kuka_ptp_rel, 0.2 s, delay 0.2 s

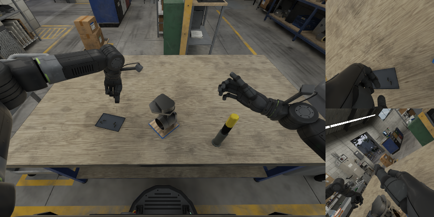R joints -2 65 -3 115 137 -32 13, 407 -212 1077, -4 99 -12, 100 4 2, 0, tips 65 95 80, 23 80 105, 5 84 111, -13 78 106, -32 68 91. L joints 94 34 -102 81 83 -89 59, 492 216 943, -57 9 -82, -80 -29 53, 8, tips 18 -30 107, 18 -62 108, 6 -43 74, -10 -41 66, -21 -39 60. Torso joints 326. Base. Head 0 50. Camera 78 -1 1412, 63 0 -78, 0 -100 0

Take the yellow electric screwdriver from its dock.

R: PTP_REL {A1 -0.78, A2 -3.72, A3 -0.48, A4 -2.73, A5 -0.84, A6 -2.55, A7 -3.24}
L: PTP_REL {A1 -2.82, A2 -0.16, A3 2.11, A4 -4.95, A5 3.61, A6 1.13, A7 -15.16}
L: GRIP(0.0)
L: SET_thumb({thumb_x 0.5, thumb_y 0.5, thumb_z 1.2})
L: SET_index({index_x -0.6, index_y -4.8, index_z 2.2})
L: SET_middle({middle_x 0.0, middle_y 0.0, middle_z 1.3})
